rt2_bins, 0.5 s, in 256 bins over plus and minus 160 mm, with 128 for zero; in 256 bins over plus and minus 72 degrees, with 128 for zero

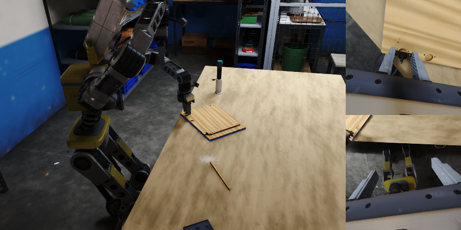R 320 -118 492, 0 -1 -100, 1 -100 1, 110. L 419 228 44, 7 4 -100, 47 -88 0, 32. Base. Camera 392 -1236 888, -3 86 -51, 100 2 -4

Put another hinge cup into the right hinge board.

0 128 128 128 128 128 128 0 128 129 121 132 122 128 203 128 128 128
